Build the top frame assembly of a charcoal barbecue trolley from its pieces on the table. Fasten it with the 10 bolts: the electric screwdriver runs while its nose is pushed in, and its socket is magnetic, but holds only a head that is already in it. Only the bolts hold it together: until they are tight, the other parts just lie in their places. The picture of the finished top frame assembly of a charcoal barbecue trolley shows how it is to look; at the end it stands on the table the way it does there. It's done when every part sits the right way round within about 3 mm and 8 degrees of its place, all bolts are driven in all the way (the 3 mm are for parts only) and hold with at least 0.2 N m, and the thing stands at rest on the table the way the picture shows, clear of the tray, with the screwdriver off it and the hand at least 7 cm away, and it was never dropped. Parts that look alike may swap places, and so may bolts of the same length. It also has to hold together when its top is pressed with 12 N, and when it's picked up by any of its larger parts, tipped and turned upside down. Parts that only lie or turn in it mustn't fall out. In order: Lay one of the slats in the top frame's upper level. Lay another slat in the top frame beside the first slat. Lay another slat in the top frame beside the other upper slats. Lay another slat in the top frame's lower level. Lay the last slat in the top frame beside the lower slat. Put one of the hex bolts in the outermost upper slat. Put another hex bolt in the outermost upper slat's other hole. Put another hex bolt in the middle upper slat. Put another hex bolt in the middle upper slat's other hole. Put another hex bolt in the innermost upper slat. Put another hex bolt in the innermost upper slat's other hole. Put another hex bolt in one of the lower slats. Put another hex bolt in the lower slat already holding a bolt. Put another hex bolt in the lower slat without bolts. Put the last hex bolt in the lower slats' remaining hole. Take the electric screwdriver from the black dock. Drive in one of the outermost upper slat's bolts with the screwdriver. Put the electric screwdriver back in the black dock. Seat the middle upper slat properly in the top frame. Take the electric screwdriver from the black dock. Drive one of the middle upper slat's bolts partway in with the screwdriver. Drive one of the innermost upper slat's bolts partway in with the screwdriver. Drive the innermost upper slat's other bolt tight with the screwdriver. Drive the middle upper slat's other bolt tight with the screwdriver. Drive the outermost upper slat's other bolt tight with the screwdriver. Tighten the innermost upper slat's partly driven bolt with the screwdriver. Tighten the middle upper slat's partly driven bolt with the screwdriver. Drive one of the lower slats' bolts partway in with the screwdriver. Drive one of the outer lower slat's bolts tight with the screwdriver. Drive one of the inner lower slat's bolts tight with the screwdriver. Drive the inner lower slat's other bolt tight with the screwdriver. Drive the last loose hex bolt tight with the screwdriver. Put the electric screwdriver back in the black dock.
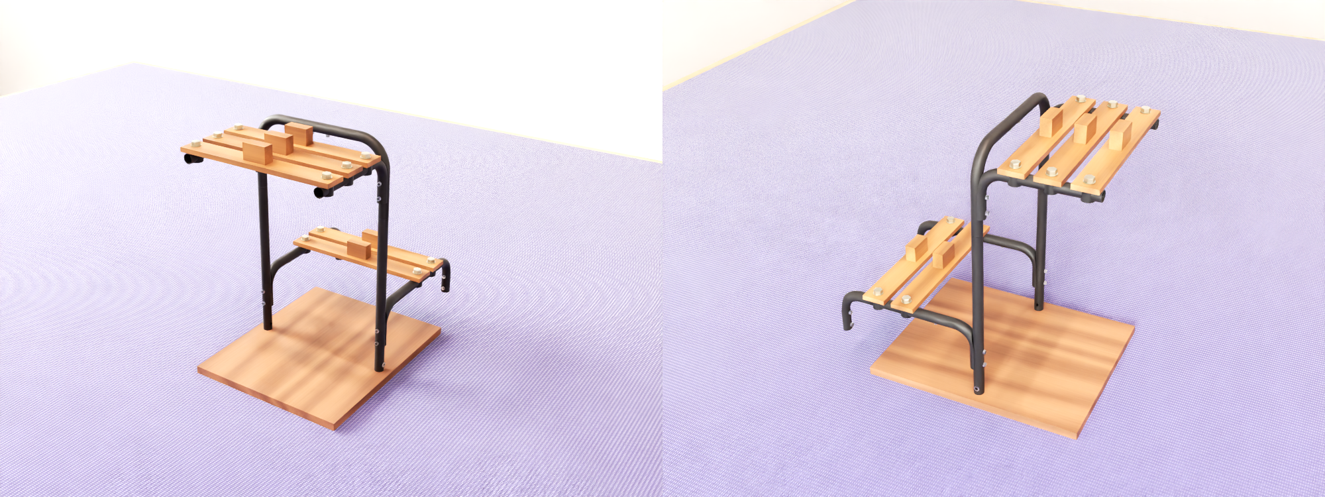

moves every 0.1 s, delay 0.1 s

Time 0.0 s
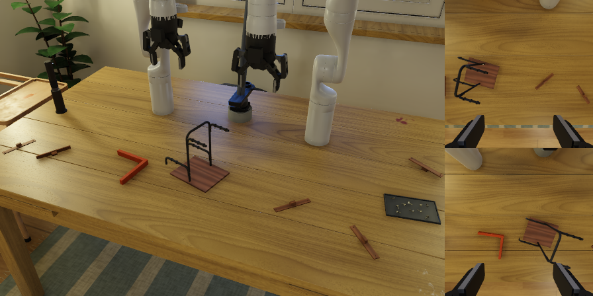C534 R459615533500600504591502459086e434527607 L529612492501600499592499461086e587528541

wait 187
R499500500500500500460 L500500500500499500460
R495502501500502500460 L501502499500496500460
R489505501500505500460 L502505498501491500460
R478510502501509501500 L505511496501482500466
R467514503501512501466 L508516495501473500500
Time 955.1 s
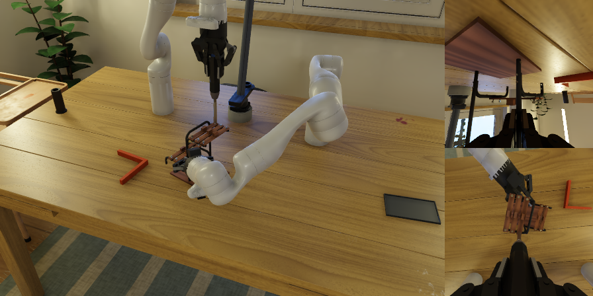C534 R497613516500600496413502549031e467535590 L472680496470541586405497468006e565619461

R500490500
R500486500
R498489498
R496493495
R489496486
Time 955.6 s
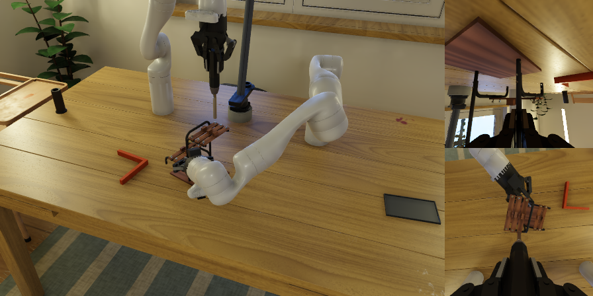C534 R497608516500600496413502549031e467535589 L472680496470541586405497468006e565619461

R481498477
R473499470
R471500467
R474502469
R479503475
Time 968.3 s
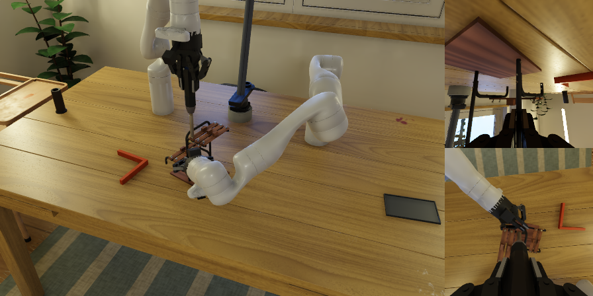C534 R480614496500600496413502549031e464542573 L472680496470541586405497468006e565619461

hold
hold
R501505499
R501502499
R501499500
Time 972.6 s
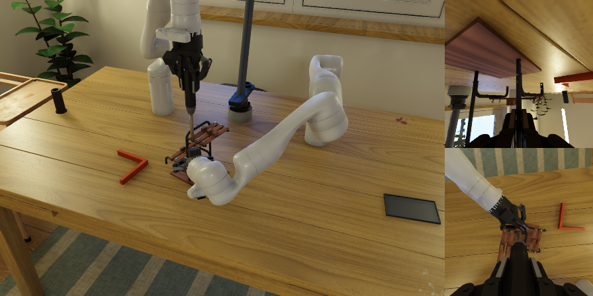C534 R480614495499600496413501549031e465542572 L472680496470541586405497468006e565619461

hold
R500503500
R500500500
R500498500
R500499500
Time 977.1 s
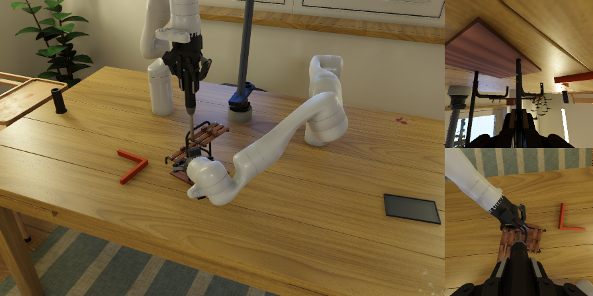C534 R480614496500600496413502549031e464542573 L472680496469541586405497468006e565619461

hold
R500506500
hold
hold
hold
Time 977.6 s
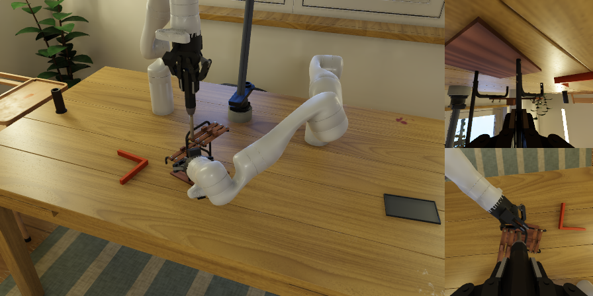C534 R480614496500600496413502549031e464542573 L472680496470541586405497468006e565619461

R501506499
hold
hold
R500506500
hold
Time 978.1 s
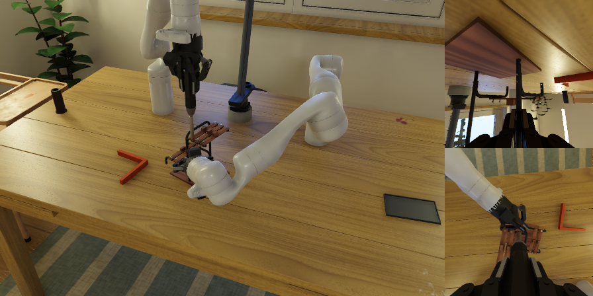C534 R480615495500600496413502549031e464542572 L472680496470541586405497468006e565619461

hold
hold
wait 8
R500505500
R501502500
R501500500
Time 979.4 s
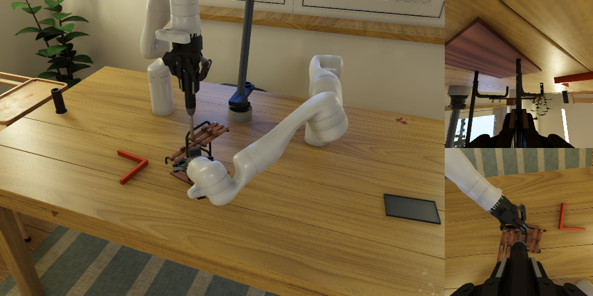C534 R480615496500600496413502549031e464542573 L472680496469541586405497468006e565619461

R500501500
R500501500
hold
hold
hold
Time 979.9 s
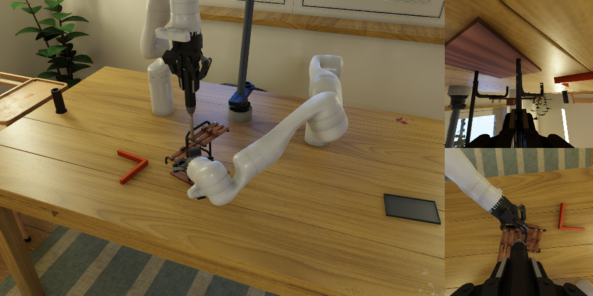C534 R480614496500600496413502549031e464542573 L472680496470541586405497468006e565619461

hold
hold
hold
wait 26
R500498500
R500494500
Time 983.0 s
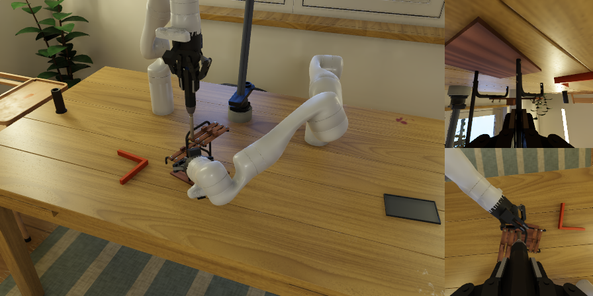C534 R480614496500600496413502549031e464542573 L472680496470541586405497468006e565619461

R500490500
R500486499
R501489498
R504493497
R509496493
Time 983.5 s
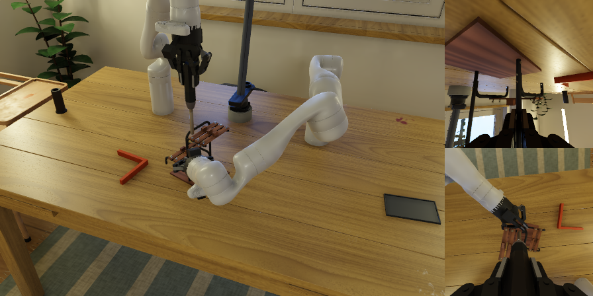C534 R480609495500600496413502549031e464543571 L472680496470541586405497468006e565619461

R513500489
R510506491
R504507496
R501504499
R501501500
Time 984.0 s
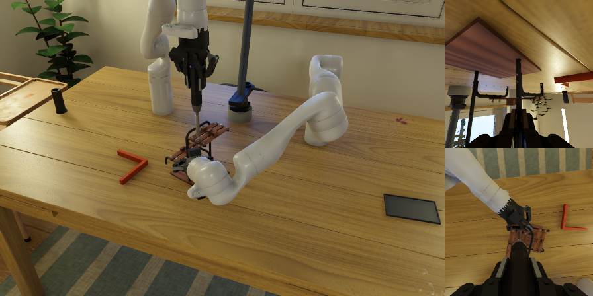C534 R485611492500600496413502549031e466546567 L472680496470541586405497468006e565619461

R500499500
hold
hold
hold
hold
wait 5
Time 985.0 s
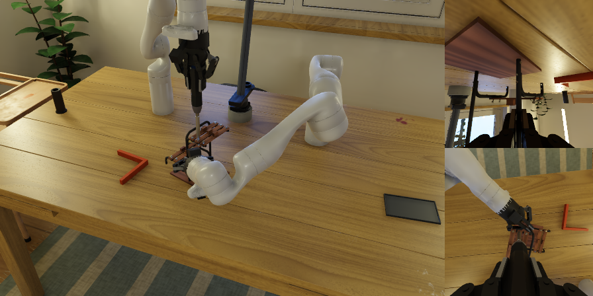C534 R485611492500600496413502549031e466546567 L472680496470541586405497468006e565619461

hold
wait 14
R500501500
R500503500
hold
hold
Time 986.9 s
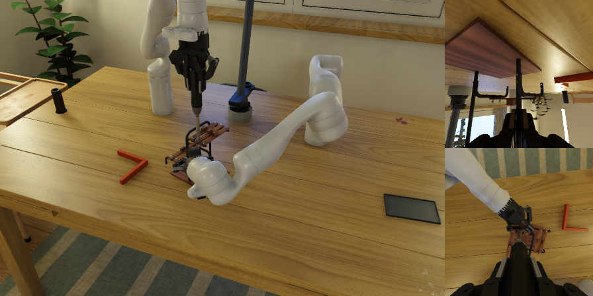C534 R485612492500600496413502549031e467546567 L472680496470541586405497468006e565619461

hold
hold
hold
R500500500
hold
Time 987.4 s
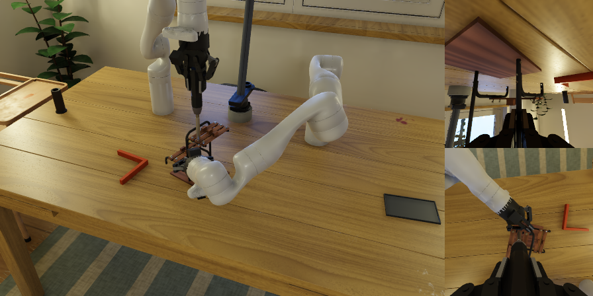C534 R485612492500600496413502549031e467546567 L472680496470541586405497468006e565619461

hold
hold
hold
hold
hold
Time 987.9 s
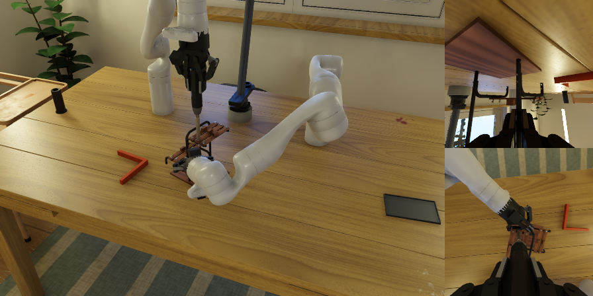C534 R485612492500600496413502549031e467546567 L472680496470541586405497468006e565619461

hold
hold
hold
hold
hold
hold
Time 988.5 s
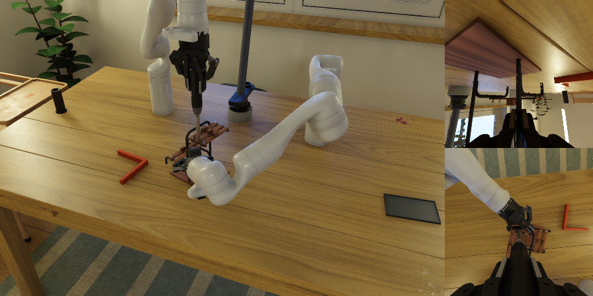C534 R485612492500600496413502549031e467546567 L472680496470541586405497468006e565619461

hold
hold
hold
hold
hold
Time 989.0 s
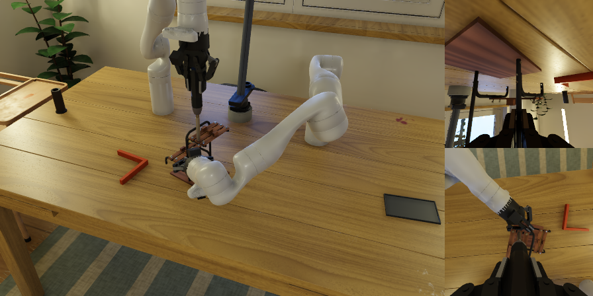C534 R485612492500600496413502549031e467546567 L472680496470541586405497468006e565619461

hold
hold
hold
hold
hold
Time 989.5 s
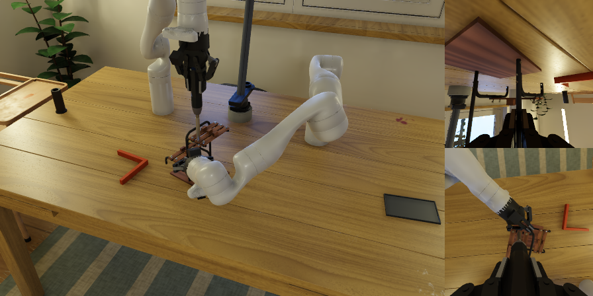C534 R485612492500600496413502549031e467546567 L472680496470541586405497468006e565619461

R499499500
R497499501500500499500
R497499502
R498499501500500499500
hold
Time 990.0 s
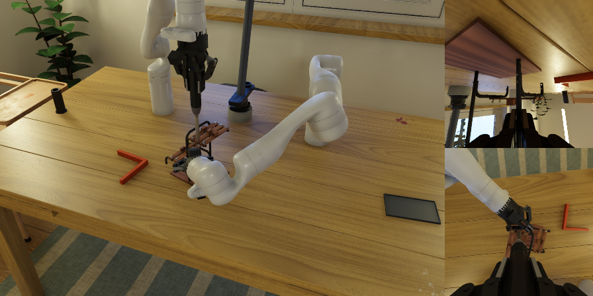C534 R484612492501600496413503549031e466545568 L472680496470541586405497468006e565619461

hold
hold
hold
hold
hold
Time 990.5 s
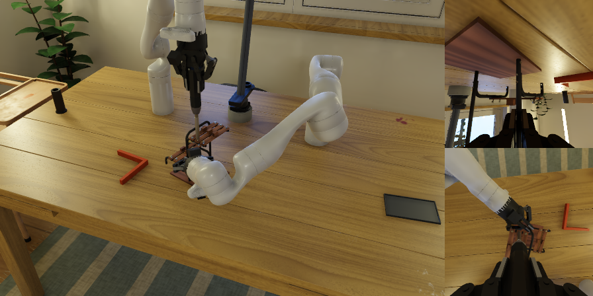C534 R484612492501600496413503549031e466545568 L472680496470541586405497468006e565619461

hold
hold
hold
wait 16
R500501500e504500502
R500503501499500500500
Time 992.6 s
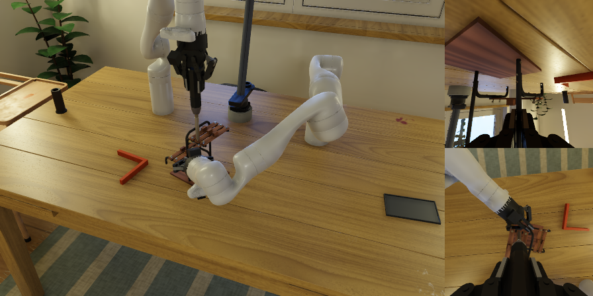C534 R484612492501600496413503549031e466545568 L472680496470541586405497468006e565619461

R501505501
R501507500
R501507500
hold
hold
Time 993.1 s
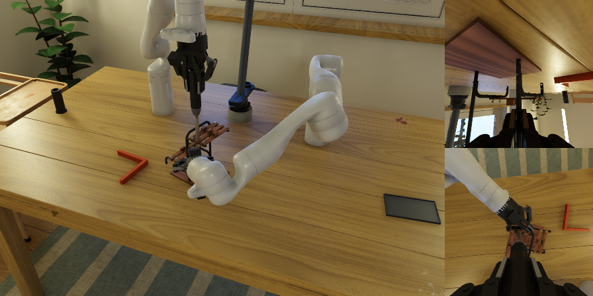C534 R484613492501600495413503549031e467545569 L472680496470541586405497468006e565619461

hold
hold
hold
hold
hold
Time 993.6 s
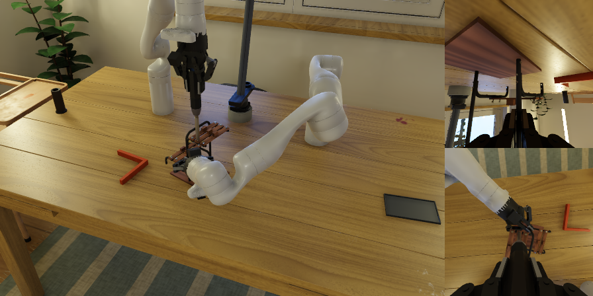C534 R484613492501600495413503549031e467544570 L472680496470541586405497468006e565619461

R500503499
R500500499
R500499500
hold
hold
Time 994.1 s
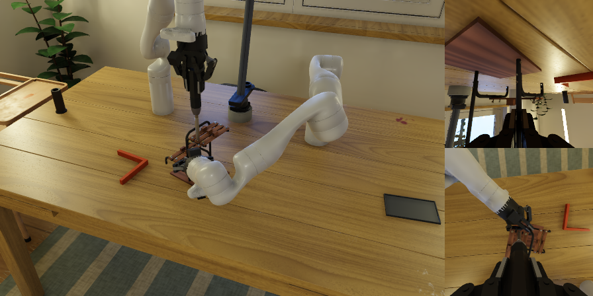C534 R484613492501600495413503549031e467545569 L472680496470541586405497468006e565619461

hold
hold
hold
hold
hold
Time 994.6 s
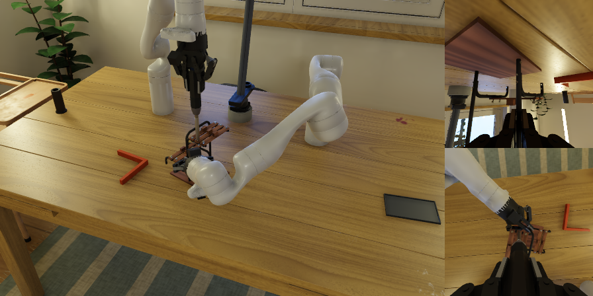C534 R484613492501600495413503549031e467545569 L472680496470541586405497468006e565619461

hold
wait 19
R500501500
R500503500
R500505500
R500507500
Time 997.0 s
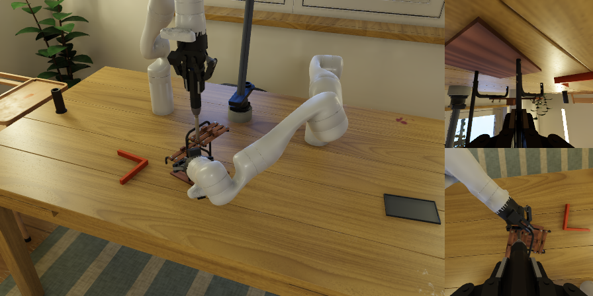C534 R484613492501600495413503549031e467545569 L472680496470541586405497468006e565619461

R501507500
R501507499
hold
R500506500
hold
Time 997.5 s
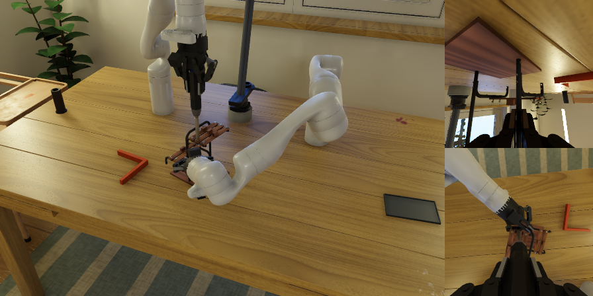C534 R484614492501600495413503549031e467545569 L472680496470541586405497468006e565619461

hold
hold
R500506499
hold
R500506500
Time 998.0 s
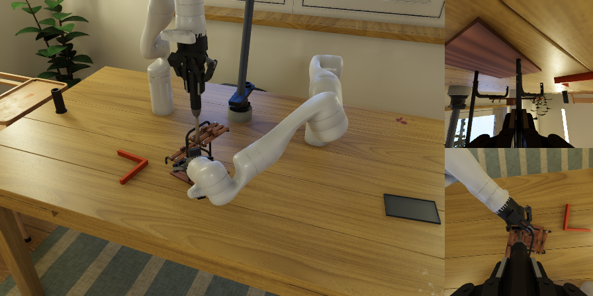C534 R484614492501600495413503549031e467544570 L472680496470541586405497468006e565619461

hold
hold
hold
hold
R500506500
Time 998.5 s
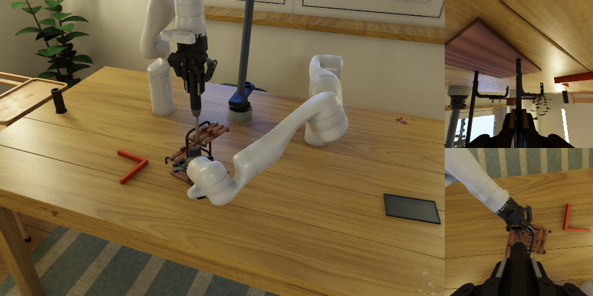C534 R484614492501600495413503549031e467544570 L472680496470541586405497468006e565619461

hold
hold
hold
hold
R500506499
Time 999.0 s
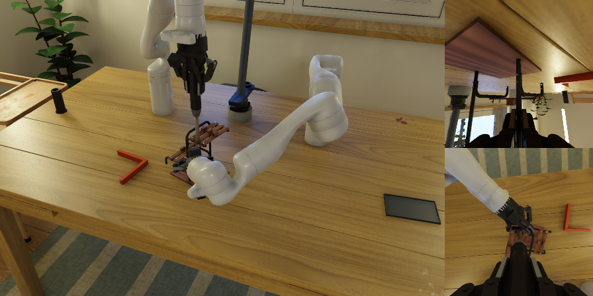C534 R484614492501600495413503549031e467544570 L472680496470541586405497468006e565619461

hold
hold
R500506500
hold
hold
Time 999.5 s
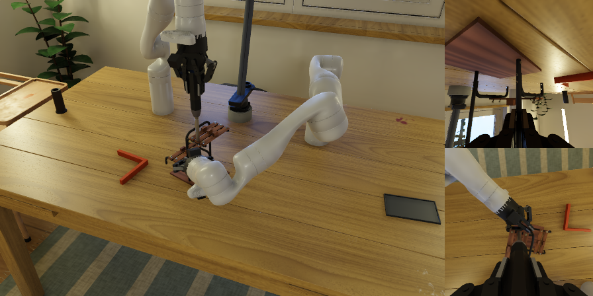C534 R484614492501600495413503549031e467545569 L472680496470541586405497468006e565619461

hold
hold
hold
R500505500
R500502500
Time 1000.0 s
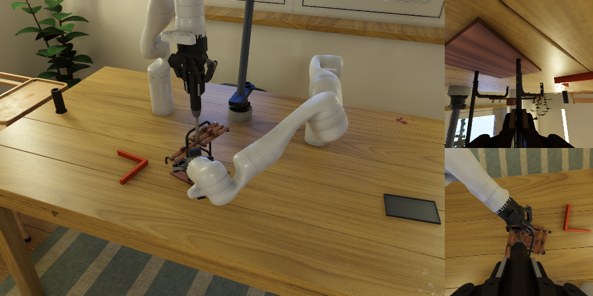C534 R484614492501600495413503549031e467544570 L472680496470541586405497468006e565619461

R500500500
R500500500
R500500500
hold
hold
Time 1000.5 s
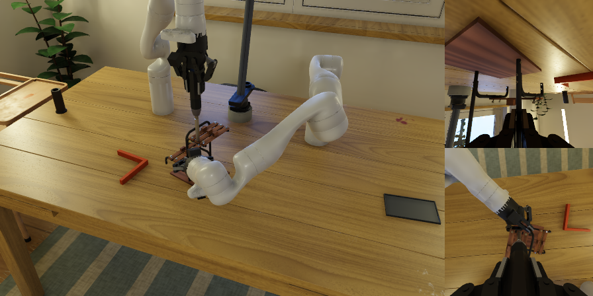C534 R484614492501600495413503549031e467544570 L472680496470541586405497468006e565619461

hold
hold
hold
hold
hold
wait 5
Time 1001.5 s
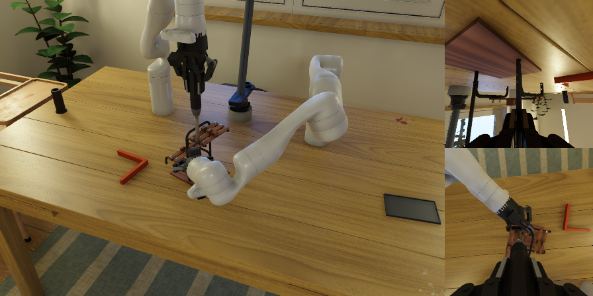C534 R484614492501600495413503549031e467544570 L472680496470541586405497468006e565619461

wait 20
R500498500
R500495500
R500490500
R500486500
R501488499
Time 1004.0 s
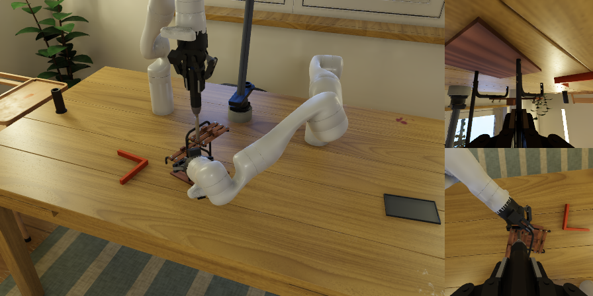C534 R484611492501600495413503549031e466545569 L472680496470541586405497468006e565619461

R504493497
R508497493
R512500489500500501500
R511505491
R506507496
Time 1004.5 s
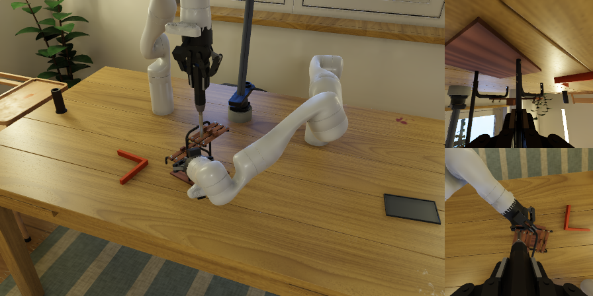C534 R488609489500600495413502549031e468548564 L472680496470541586405497468006e565619461

R501505499500500500500
R500501500
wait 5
R500499500
hold
hold
